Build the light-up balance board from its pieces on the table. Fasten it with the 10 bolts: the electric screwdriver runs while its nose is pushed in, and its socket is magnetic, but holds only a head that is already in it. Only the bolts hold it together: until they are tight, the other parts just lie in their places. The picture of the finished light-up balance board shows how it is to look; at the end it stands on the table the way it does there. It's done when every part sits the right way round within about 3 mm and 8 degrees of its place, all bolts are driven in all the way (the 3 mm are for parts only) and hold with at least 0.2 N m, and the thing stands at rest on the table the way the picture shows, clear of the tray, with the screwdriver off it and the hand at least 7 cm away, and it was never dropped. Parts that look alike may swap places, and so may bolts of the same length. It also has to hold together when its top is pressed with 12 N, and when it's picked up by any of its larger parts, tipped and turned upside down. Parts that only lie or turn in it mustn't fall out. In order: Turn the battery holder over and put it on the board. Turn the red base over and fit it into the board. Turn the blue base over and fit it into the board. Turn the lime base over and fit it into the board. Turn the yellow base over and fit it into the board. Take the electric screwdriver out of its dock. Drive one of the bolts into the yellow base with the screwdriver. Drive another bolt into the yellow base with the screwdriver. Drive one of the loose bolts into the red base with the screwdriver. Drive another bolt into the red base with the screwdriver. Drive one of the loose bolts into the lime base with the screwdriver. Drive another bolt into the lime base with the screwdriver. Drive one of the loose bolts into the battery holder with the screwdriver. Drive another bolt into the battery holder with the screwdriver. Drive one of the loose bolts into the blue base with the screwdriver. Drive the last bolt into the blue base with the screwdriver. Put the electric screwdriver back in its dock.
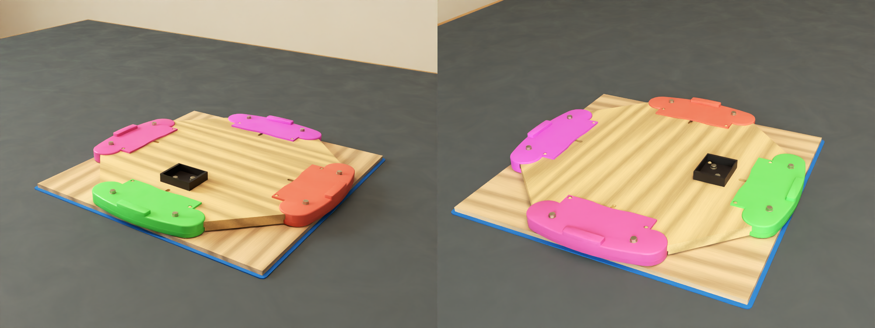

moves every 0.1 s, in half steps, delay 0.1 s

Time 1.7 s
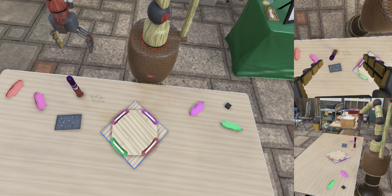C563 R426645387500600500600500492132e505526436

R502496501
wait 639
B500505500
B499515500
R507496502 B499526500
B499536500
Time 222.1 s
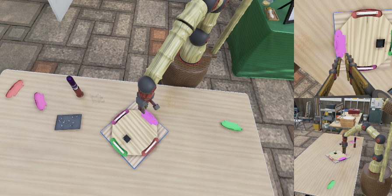C563 R509712338501600500430500429015e565586408

B499438500
B499438499
B499440499
B499445500
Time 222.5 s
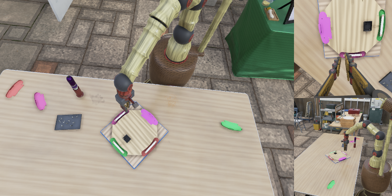C563 R482712340501600500430501429015e540586410

B499452500
B500461500
B500472500
B500485500
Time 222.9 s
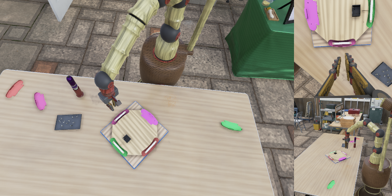C563 R464712342501600500430501429015e520586412

hold
hold
hold
hold
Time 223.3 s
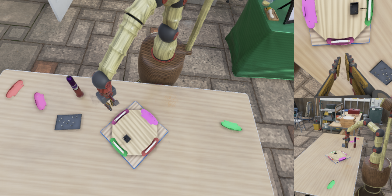C563 R462712342501600500430500429015e516586412

hold
hold
hold
hold
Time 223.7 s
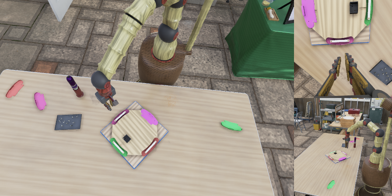C563 R462712342501600500430501429015e516586412

hold
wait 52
R504496501
R515496501
R529496501500498500500
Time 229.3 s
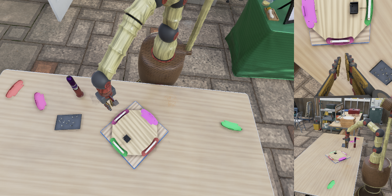C563 R462712342501600500430501429015e516586412

R551496498500496500500
R572496492500494502500
R592496489499494502500
R604496488498494500500
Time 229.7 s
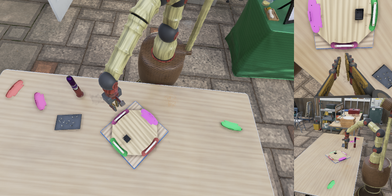C563 R472712341500600500432500427015e521584413

R611498489500492500500
R611500489500492500500
R610500487500492500500
R610498485500492498500
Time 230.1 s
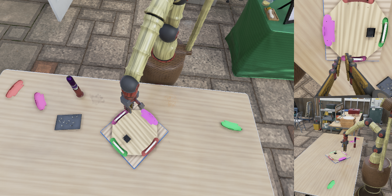C563 R494712338498600500436499423015e531581415

R611498489500492498500
R611498491498492499500
R609498491498492499500
R606498488500494498500e533506498
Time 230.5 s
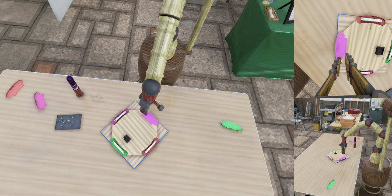C563 R517713335498600500440498420015e539580417

R605498484500494498500
R607500484500492498500
R606498486498492499500
R604500488498492499500
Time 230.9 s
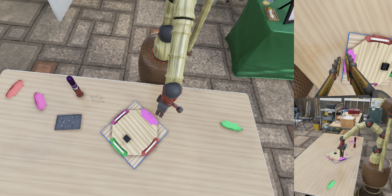C563 R540713332497600499445497417015e546580417

R606500488498492499500
R608502488500492498500
R610502487500492498500
R610500487498492499500
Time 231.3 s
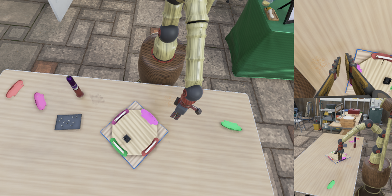C563 R563714329496600498450496414015e554581414

R610500487498492499500
R610500485498492499500
R607502484499492496500
R603502485499494496500
